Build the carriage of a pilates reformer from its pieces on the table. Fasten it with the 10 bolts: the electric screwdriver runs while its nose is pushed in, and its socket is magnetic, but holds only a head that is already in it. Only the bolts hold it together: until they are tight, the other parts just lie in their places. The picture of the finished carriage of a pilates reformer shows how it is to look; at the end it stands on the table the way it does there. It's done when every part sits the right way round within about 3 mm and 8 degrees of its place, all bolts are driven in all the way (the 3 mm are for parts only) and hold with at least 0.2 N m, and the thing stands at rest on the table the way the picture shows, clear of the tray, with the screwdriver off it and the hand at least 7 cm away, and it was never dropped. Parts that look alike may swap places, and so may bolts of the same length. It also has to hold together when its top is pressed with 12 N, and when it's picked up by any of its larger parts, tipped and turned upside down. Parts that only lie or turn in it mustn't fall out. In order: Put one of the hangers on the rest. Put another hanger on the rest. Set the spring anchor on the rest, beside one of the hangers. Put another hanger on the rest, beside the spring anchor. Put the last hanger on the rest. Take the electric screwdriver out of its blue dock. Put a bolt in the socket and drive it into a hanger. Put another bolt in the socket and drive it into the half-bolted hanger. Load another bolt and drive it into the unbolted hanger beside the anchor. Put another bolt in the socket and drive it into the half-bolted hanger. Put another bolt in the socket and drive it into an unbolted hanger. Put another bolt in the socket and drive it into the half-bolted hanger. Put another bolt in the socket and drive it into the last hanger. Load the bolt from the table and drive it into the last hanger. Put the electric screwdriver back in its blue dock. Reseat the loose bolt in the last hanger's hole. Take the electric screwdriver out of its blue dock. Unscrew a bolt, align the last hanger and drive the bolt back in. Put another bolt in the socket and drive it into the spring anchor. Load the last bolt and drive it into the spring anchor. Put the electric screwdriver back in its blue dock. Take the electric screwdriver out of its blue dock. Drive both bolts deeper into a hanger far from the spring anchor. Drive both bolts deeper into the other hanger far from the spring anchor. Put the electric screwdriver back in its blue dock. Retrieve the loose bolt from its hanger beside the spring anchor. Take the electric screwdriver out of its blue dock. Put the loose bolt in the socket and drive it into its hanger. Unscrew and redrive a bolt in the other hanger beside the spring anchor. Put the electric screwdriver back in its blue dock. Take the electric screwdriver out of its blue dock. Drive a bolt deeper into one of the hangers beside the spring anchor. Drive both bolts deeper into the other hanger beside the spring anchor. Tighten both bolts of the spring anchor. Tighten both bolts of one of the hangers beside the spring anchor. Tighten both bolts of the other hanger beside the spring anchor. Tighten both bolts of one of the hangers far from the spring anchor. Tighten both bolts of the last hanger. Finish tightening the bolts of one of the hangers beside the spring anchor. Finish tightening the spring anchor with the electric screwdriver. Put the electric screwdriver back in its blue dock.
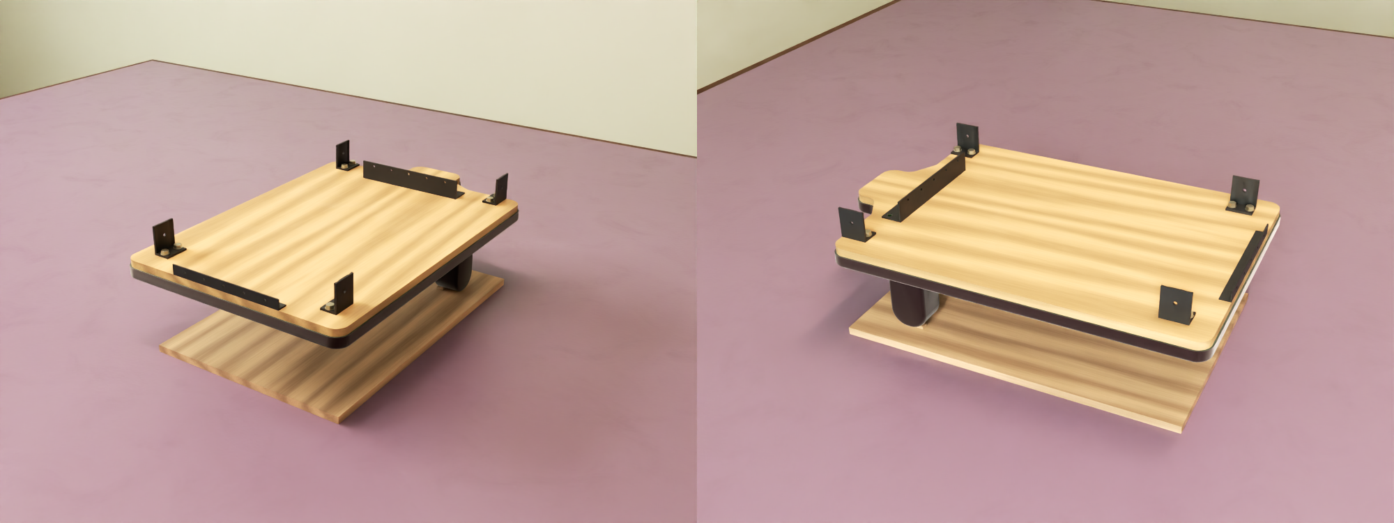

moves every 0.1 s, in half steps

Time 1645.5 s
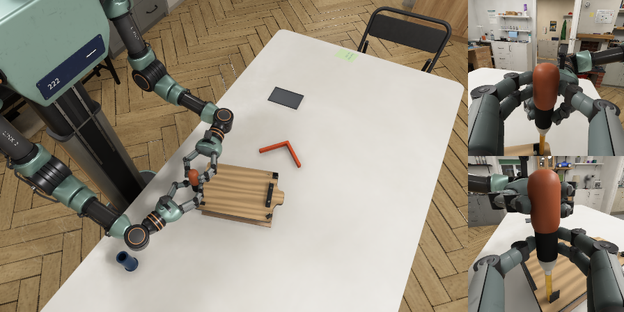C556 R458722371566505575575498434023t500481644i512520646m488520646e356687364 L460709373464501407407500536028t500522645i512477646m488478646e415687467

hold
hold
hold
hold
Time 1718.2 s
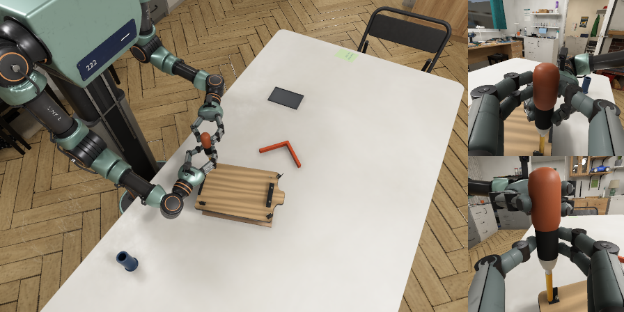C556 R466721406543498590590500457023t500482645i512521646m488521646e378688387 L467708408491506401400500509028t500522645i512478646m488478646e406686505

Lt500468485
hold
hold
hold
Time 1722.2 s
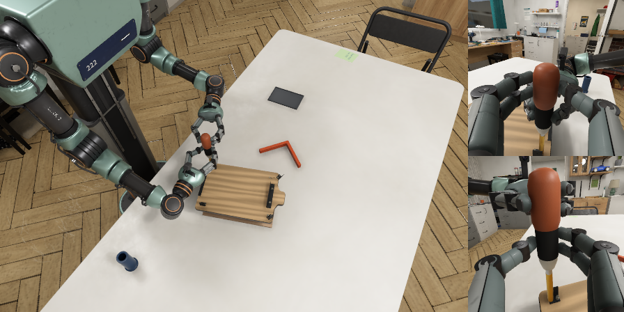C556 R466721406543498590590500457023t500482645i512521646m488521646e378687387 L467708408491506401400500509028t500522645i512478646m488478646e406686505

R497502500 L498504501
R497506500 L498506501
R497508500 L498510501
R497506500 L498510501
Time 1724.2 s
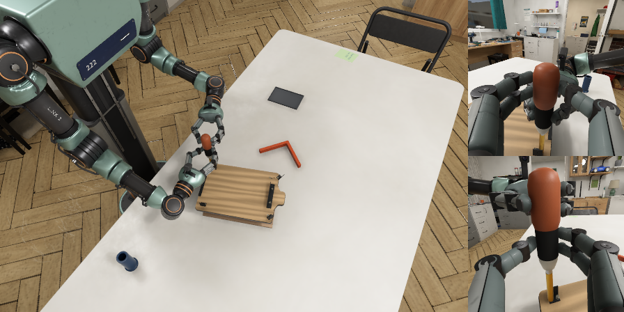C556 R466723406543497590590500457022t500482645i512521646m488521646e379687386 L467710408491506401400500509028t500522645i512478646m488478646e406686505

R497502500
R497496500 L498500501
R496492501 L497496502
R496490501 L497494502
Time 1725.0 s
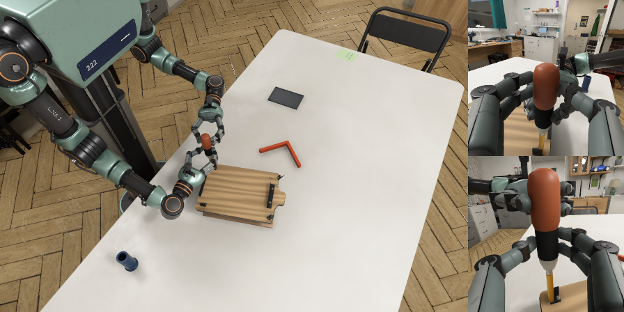C556 R466722406543498590590500457023t500482645i512521646m488521646e378687387 L467709408491506401400500509028t500522645i512478646m488478646e406686505

hold
hold
hold
R497500502 L498502501
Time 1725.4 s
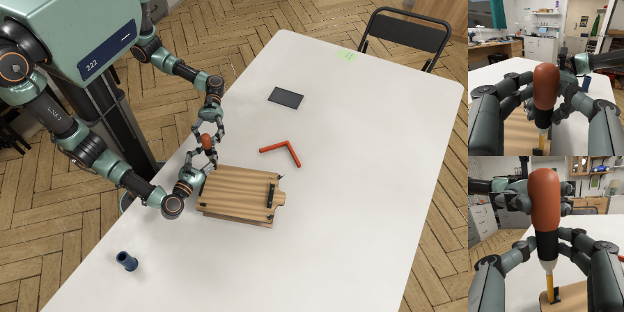C556 R466722406543498590590500457023t500482645i512521646m488521646e379687387 L467709408491506401400500509028t500522645i512478646m488478646e406686505

R497502502 L498506501
R496506501 L498510501
R497508500 L498512501
hold
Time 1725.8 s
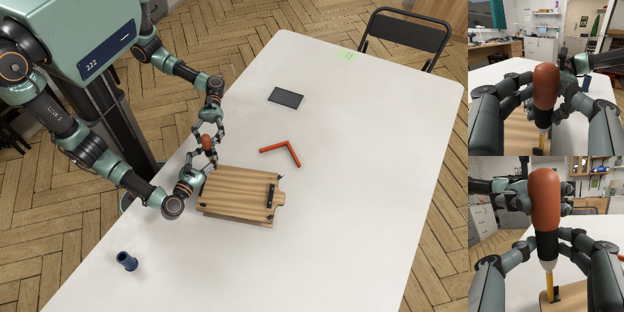C556 R466723406543497590590500457023t500482645i512521646m488521646e379687386 L467710408491506401400500509028t500522645i512478646m488478646e406686505

L498504501
R497496500 L498498501
R497492500 L498494501
R496490501 L497492502
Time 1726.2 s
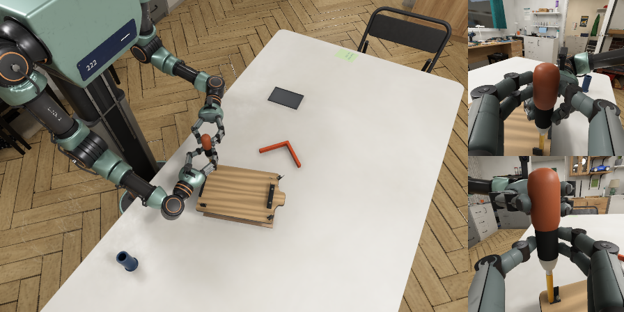C556 R466723406543498590590500457023t500482645i512521646m488521646e379687386 L467710408491506401400500509028t500522645i512478646m488478646e406686505

R496488501 L498492501
L498494501
hold
hold
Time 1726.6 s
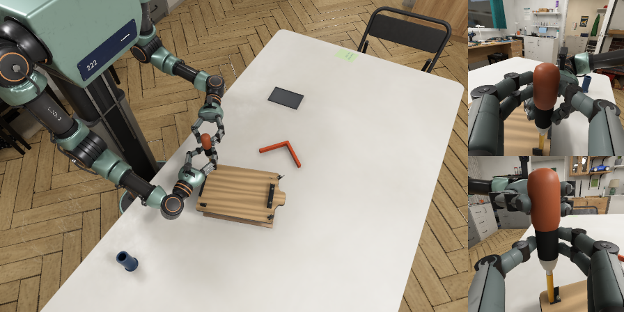C556 R466722406543498590590500457023t500482645i512521646m488521646e378687387 L467709408491506401400500509028t500522645i512478645m488478646e406686505

hold
R498496501
R498496501500498500500t500523489i500479492m500478492 L498498501
R498496501500492500500t500508497i500493498m500492498 L497496502500494500500
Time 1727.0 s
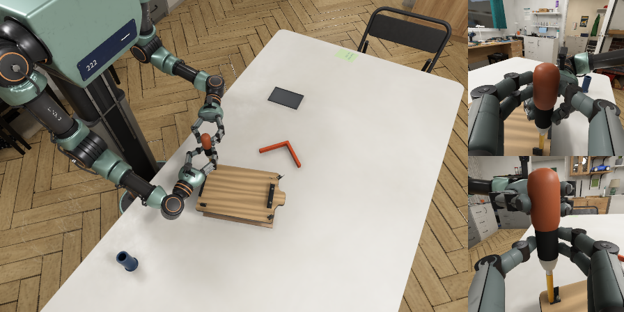C556 R466722406543498590590500457023t500481645i512521646m488521646e379687387 L467709408491506401400500509028t500522645i512478645m488478646e406686505

R498494501500488500500t500499500i500501500m500501500 L497496502500488500500
R498494501500490500500t500498500i500502500m500502500 L497496502500490500500
Rt500497500i500503500m500503500
R498496501t500496500i500503500m500503500
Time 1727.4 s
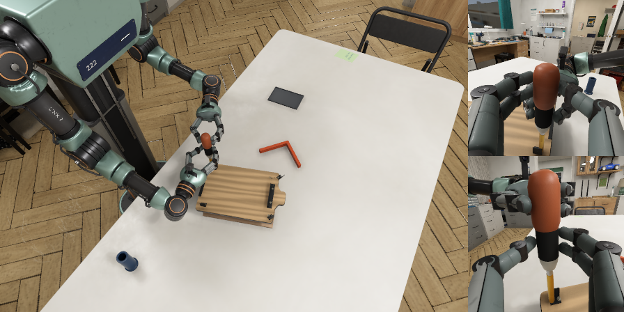C556 R466721406538498593593500462029t500478645i512524647m488525647e382687385 L467708408497506400400500503028t500522645i512478646m488478646e403685505

R498496501t500491500i500508500m500508500 L497496500500500500500
Ri500505500m500505500
R498496501 L497494500
L498494501
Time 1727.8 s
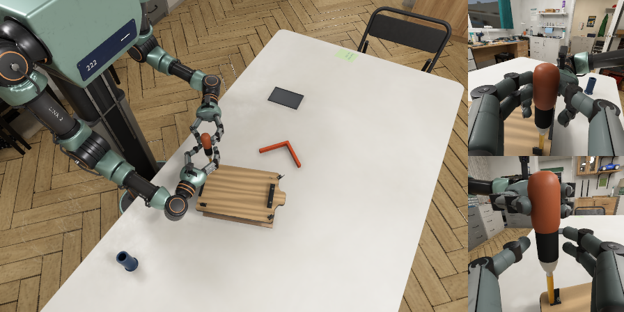C556 R466721406538498593593500462043t500470645i512530647m488530647e382687385 L467708408497506400400500503028t500522645i512478646m488478646e402685505

R497496500t500499501 L498492501
R496494501 L498492501
L498490501
R497494502500504500500 L498492501500502500500
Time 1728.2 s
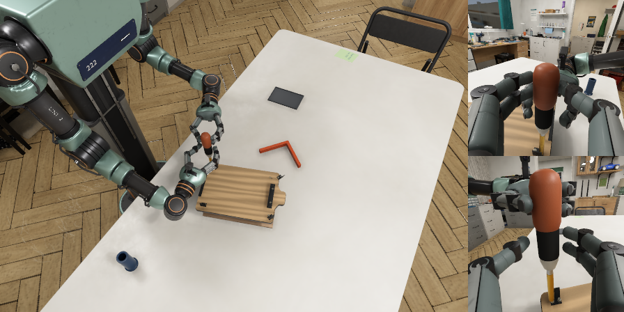C556 R466720406538498593593500462043t500469646i512530647m488530647e381687386 L467707408497506400400500503028t500522645i512478646m488478646e402685505

R498492501500506500500 L498492501500506500500
R498490501500508500500 L498492501500508500500
R498492501502508499500 L500492500500508500500
L500492500500506500500i500525490
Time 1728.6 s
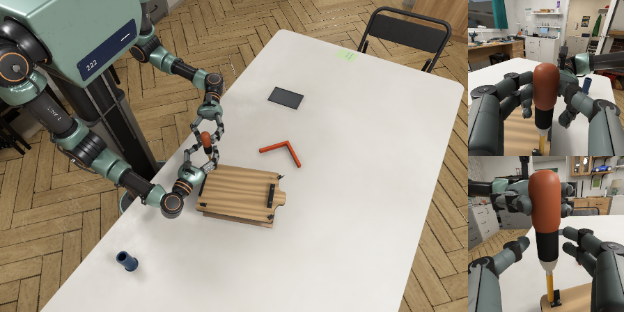C556 R466719406543497590591500457043t500469646i512530647m488530647e378688387 L467706408492506401400500508028t500522645i512478646m488478646e405686505

R498496501500502500500
hold
hold
hold
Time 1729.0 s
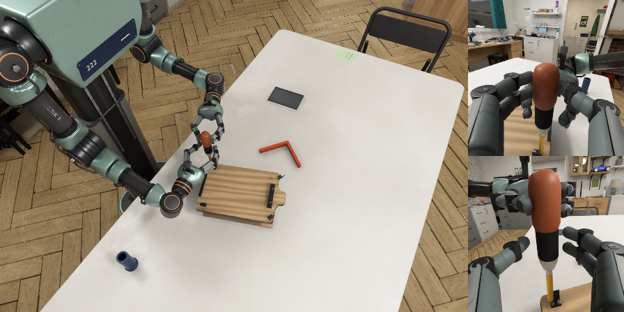C556 R466718406543498590590501457043t500469646i512530647m488530647e377688388 L467706408491506401400500509028t500522645i512478646m488478646e406686505

hold
hold
hold
hold
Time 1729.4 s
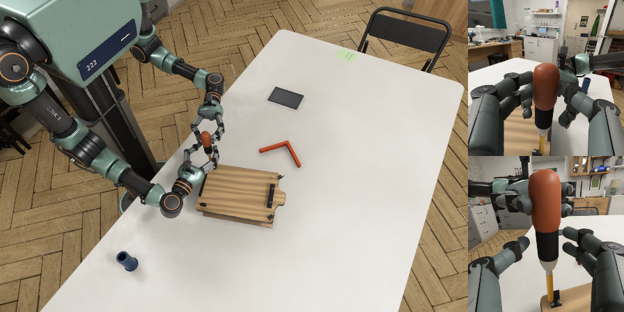C556 R466718406543498590590501457043t500469646i512530647m488530647e377688388 L468706408491506401400500509028t500522645i512478646m488478646e406686505

hold
hold
hold
hold
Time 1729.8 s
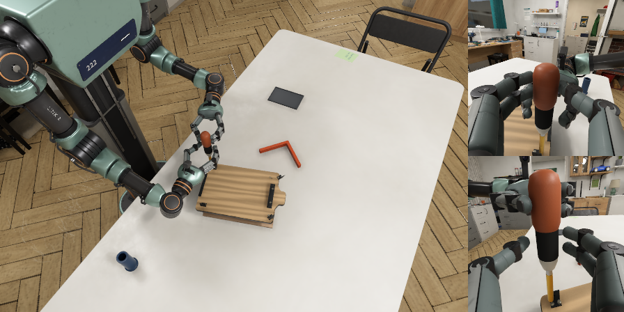C556 R466718406543498590590501457043t500469646i512530647m488530647e377688388 L467706408491506401400500509028t500522645i512478646m488478646e406686505

hold
hold
hold
hold
hold
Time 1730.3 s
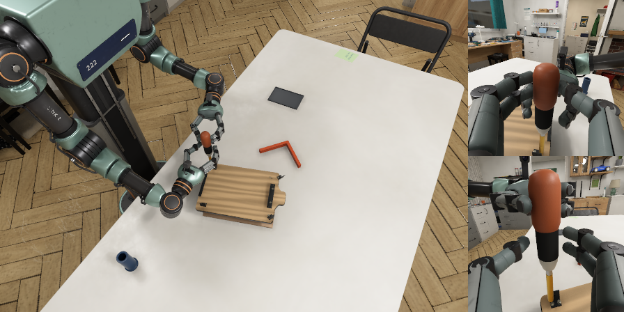C556 R466718406543498590590501457043t500469646i512530647m488530647e377688388 L467706408491506401400500509028t500522645i512478646m488478646e406686505

hold
hold
hold
hold
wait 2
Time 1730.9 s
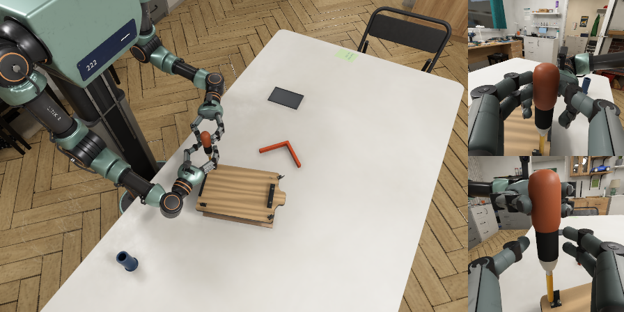C556 R466718406543498590590501457043t500469646i512530647m488530647e377688388 L467706408491506401400500509028t500522645i512478646m488478646e406686505

hold
hold
hold
hold
hold
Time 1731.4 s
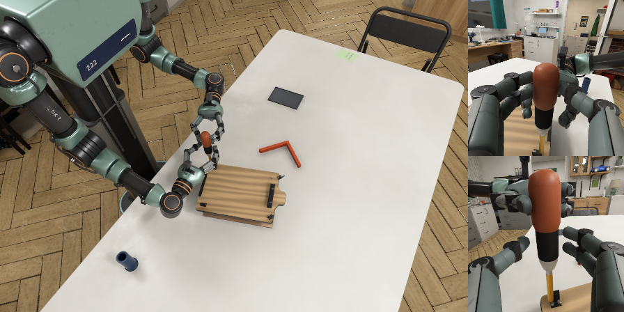C556 R466718406543498590590501457043t500469646i512530647m488530647e377688388 L468706408491506401400500509028t500522645i512478646m488478646e406686505

hold
hold
hold
hold
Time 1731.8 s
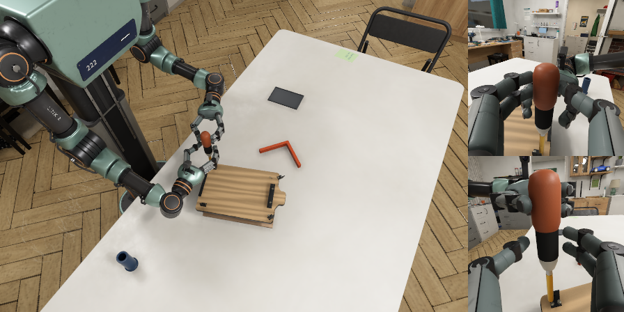C556 R466718406543498590590501457043t500469646i512530647m488530647e377688388 L468706408491506401400500509028t500522645i512478646m488478646e406686505

Lt500467484
hold
hold
hold
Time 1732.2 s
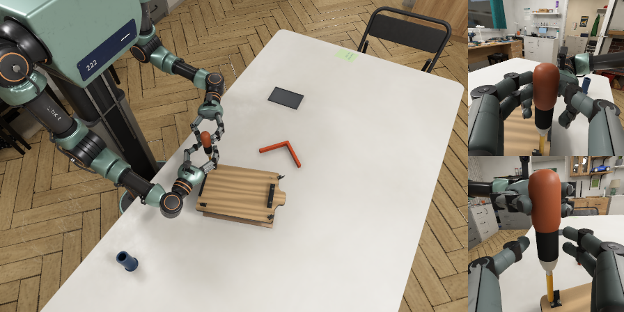C556 R466718406543498590590501457043t500469646i512530647m488530647e377688388 L468706408491506401400500509028t500522645i512478646m488478646e406686505

hold
hold
hold
hold
hold
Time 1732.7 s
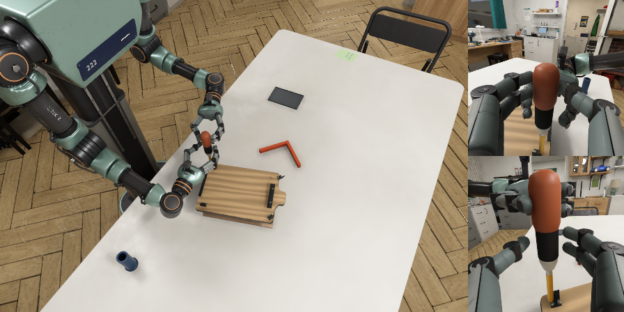C556 R466718406543498590590501457043t500469646i512530647m488530647e377688388 L468706408491506401400500509028t500522645i512478646m488478646e406686505

hold
hold
hold
hold
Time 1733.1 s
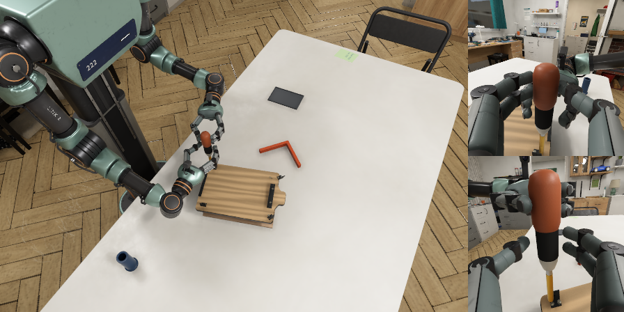C556 R466718406543498590590501457043t500469646i512530647m488530647e377688388 L468706408491506401400500509028t500522645i512478646m488478646e406686505

hold
hold
hold
hold
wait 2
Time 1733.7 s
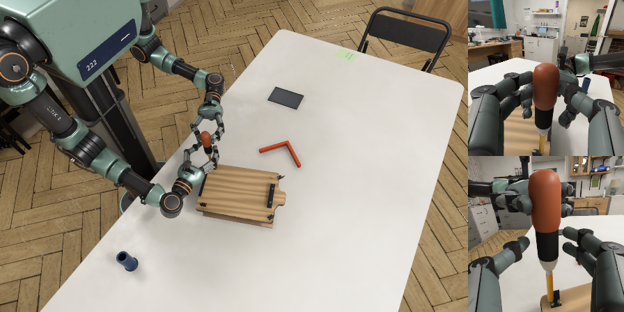C556 R466718406543498590590501457043t500469646i512530647m488530647e377688388 L468706408491506401400500509028t500522645i512478646m488478646e406686505

hold
hold
Rt500497500i500503500m500503500
R498492501t500493500i500506500m500506500 L498490501
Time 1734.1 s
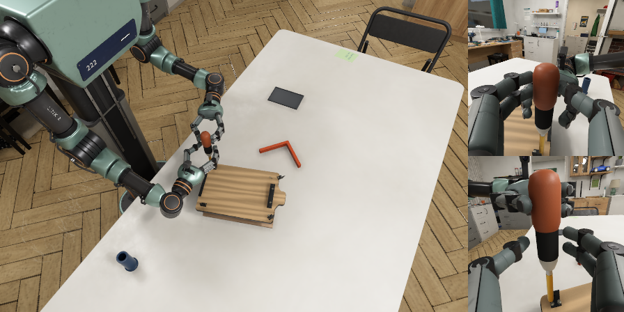C556 R466718406543498590590501457044t500469646i512530647m488530647e377688388 L468706408491506401400500509028t500522645i512478646m488478646e406686505

R497484502i500506500 L498482501
R497468502 L498466501
R498452501 L498452501
R497440500 L498440501
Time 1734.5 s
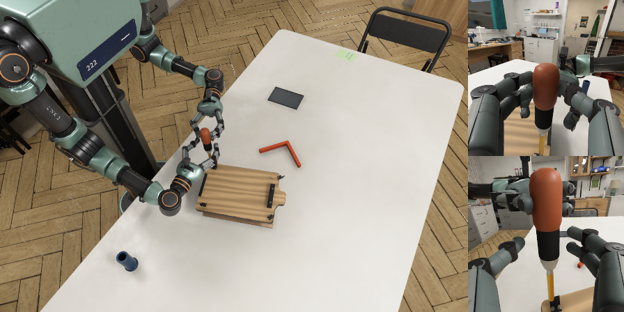C556 R466713406543498590590501457056t500463646i512535647m488535647e375688389 L468700408491507401400500509028t500522645i512478646m488478646e405686506

R497430500 L498432501
R497430500 L498430501
R498428501 L498426501
R497426502 L498424501
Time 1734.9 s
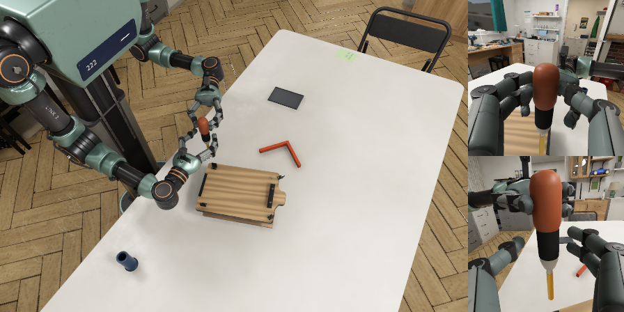C556 R466699406543498590590501457056t500463646i512536647m488536647e373688391 L468686408491507401400500509028t500522645i512478646m488478646e404685506

R498426501 L497428500
R498426501 L497426500
R498428501 L496426498
R498430501 L496426498
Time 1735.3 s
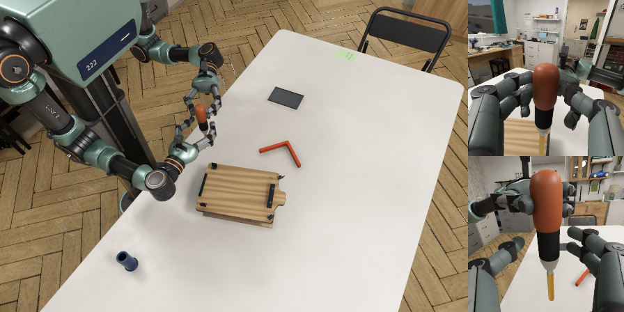C556 R466684406543498590590501457056t500463646i512536647m488536647e373688393 L468672408491507401400500509028t500522645i512478646m488478646e406686505

R498428501 L497424500
R498428501 L498424501
R498428501 L500428503
R498434501 L500436503
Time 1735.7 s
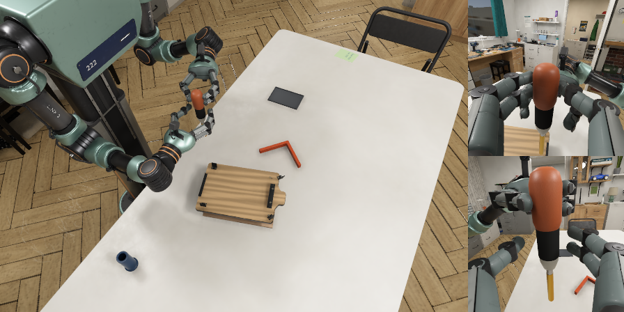C556 R466670406543498590590501457056t500463646i512536647m488536647e375688393 L468657408491507401400500509027t500522645i512478646m488478646e411687502

R498440501 L498444501
R498456501 L496458501
R498472501 L496470501
R497486502 L496484501
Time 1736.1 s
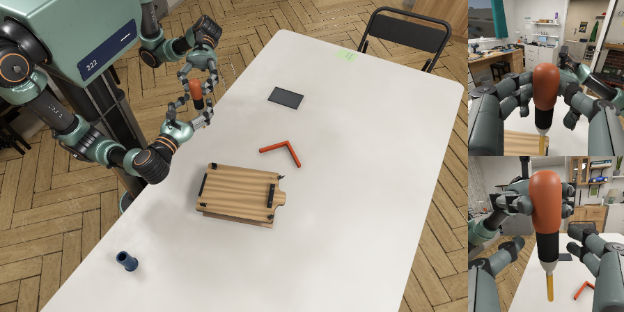C556 R466661406543498590590501457056t500463646i512536647m488536647e378688392 L468648408491507401400500508027t500522645i512478646m488478646e416688500

hold
hold
R497500500 Lt500467483
hold
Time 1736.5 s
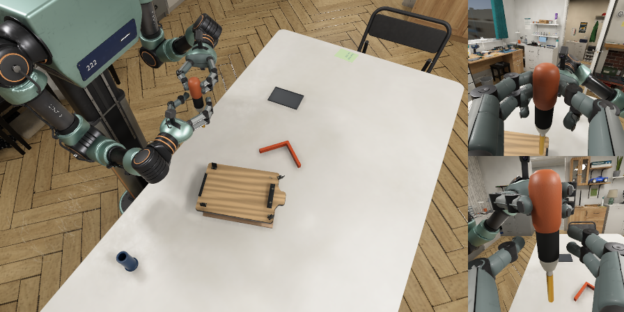C556 R466660406543498590590501457056t500463646i512536647m488536647e378688392 L468647408491506401400500509027t500522645i512478646m488478646e416688500

hold
R498498501
R498500501 L498502501
R498510501e500512500 L497510502e500512500
R497522502e500524500 L497520502e502524499
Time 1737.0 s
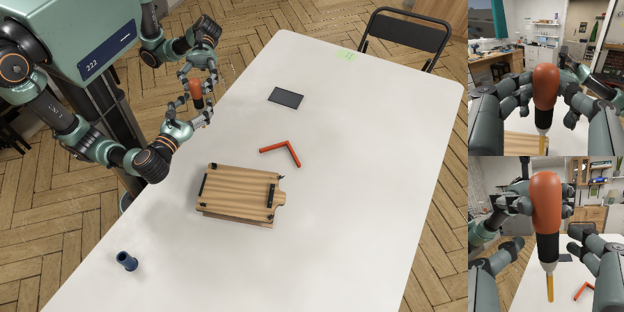C556 R466661406543498590590500457056t500463646i512536647m488536647e378688392 L468649408491506401400500509027t500522645i512478646m488478646e416689500

R497534502e500538500 L498532501e503538498
R498542501e500546500 L498542501e503548498
R498552501e502556499 L498552501e502556499
R498562501e502566499 L497560502e502566499
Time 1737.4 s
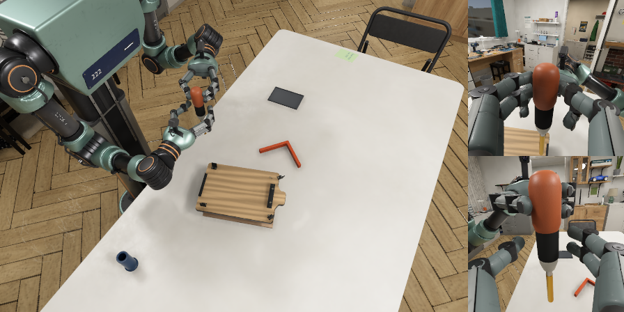C556 R466670406543498590590501457056t500463646i512536647m488536647e378697392 L468658408491507401400500509027t500522645i512478646m488478646e415697500

R497566500e502574499 L497564502e505576496
R496572501e503586498 L497570502e506588495
R496572501e506596498 L497574502e510598493
R498574501e509608498 L497576502e513610490
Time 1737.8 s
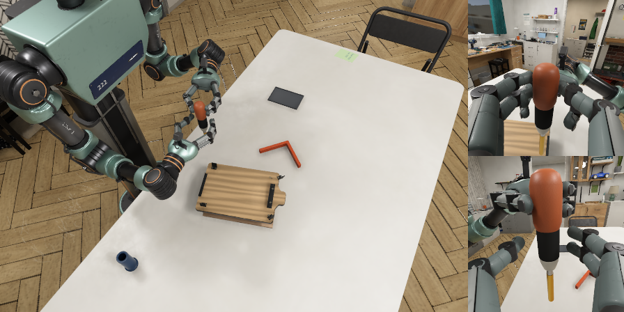C556 R466685406543498590590501457056t500463646i512536647m488536647e376707392 L468672408490507401400500510027t500522645i512478646m488478646e414707501

R498572501e513616498 L497572502e518622487
R498572501e515626497 L495570504e521632485
R496564501e518630497 L495566504e523636483
R496556501e519632496 L495558504e526638481
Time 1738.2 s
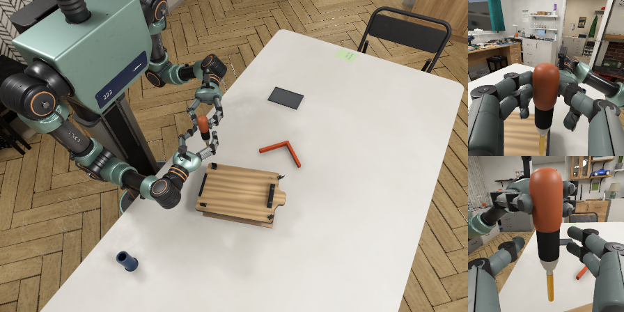C556 R466699406542498591591501458056t500463646i512536647m488536647e375717393 L468687407490507401401500510027t500522645i512478646m488478646e412717502

R497546502e520628497 L494548505e527636480
R498538501e522620496 L494538505e527628480
R498526501e522608496 L494528505e527616480
R498512501e519590496 L495514504e527598480
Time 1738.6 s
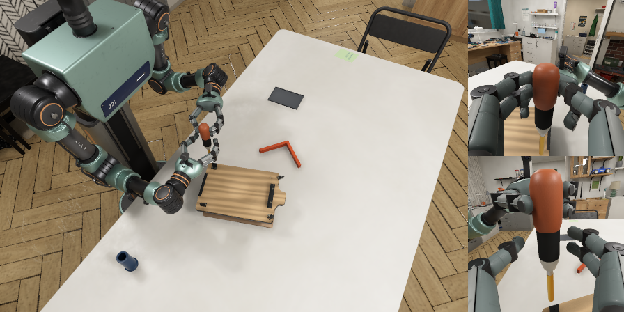C556 R466708406543498590590501457056t500463646i512536647m488536647e376727392 L468695407490507401401500510027t500522645i512478646m488478646e413727502

Re518570497 Le524578482
Re513552498 L495498504e519558486
hold
hold
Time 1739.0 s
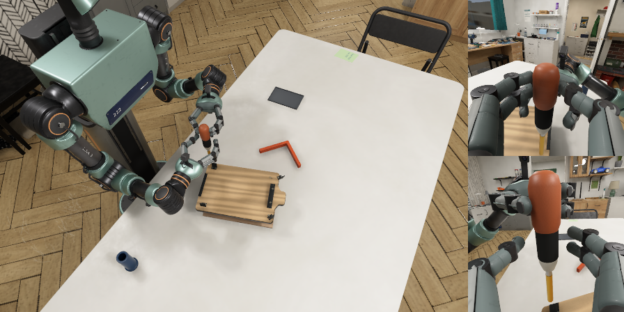C556 R466708406543498590590501457056t500463646i512536647m488536647e378736392 L468696408491507401400500509027t500522645i512478646m488478646e416736500

hold
hold
R502500499 L502500499
R511502494500502500500 L511500494500502500500
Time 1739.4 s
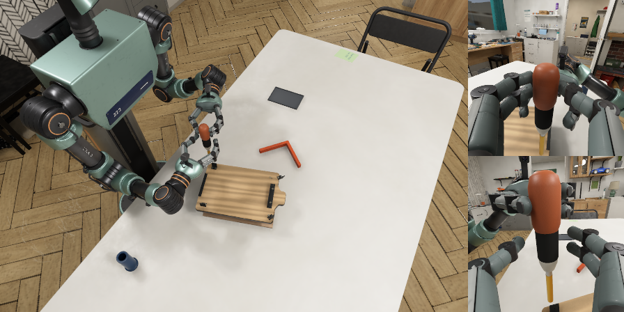C556 R467708406543498590590501457056t500463646i512536647m488536647e378735392 L468696408491506401400500509027t500522645i512478646m488478646e416736500

R526502488500504500500 L526500488500504500500
R543502481500508500500 L543502481500506500500
R560504473498510501500 L561502475500508500500
R572504467498510501500 L575502467500510500500
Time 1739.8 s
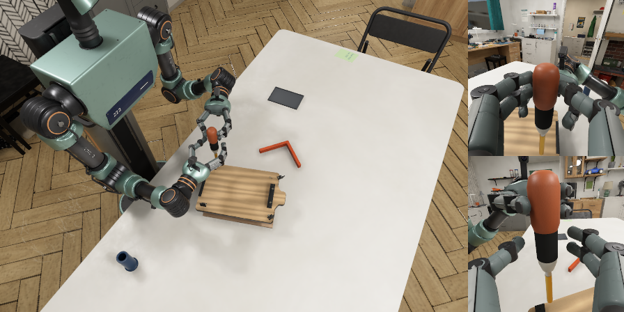C556 R475709402547498588588501453056t500463646i512536647m488536647e383734389 L476696404487506401401499513027t500522645i512478646m488478646e428736498

R580504463498512501500 L584502463498510501500
R581506465500514500500 L583504464498510501500
R582506467500514500500 L584504465500512500500
R582504469498512501500 L582502467500512500500
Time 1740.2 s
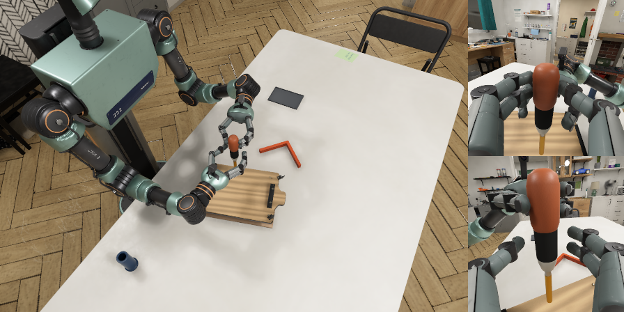C556 R492711394554499584584501446056t500463646i512536647m488536647e394731383 L493698396479506402402499521027t500522645i512478646m488478646e447733491

R583504468498512501500 L585502467500510500500
R585502467498514501500 L589502466501510502500
R582504467500514500500 L588502465501510502500
R575504467500512500500 L584502465500510500500
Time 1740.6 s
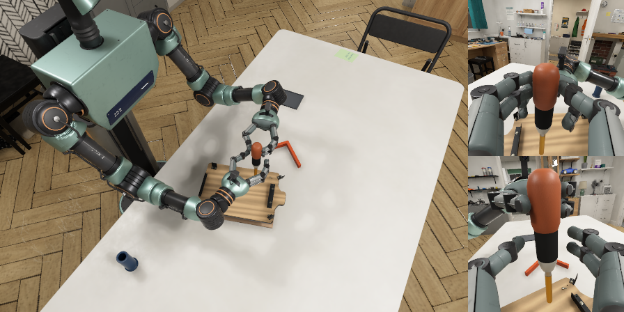C556 R510712388561499580580501439056t500463646i512536647m488536647e405724378 L512699389471506405404498529027t500522645i512478646m488478646e464725481

R569508469498512501500 L576504469500510500500
R558508474498510501500 L561506475500508500500
R540510483498508501500 L540508483
R520506490 L521508492502502499500
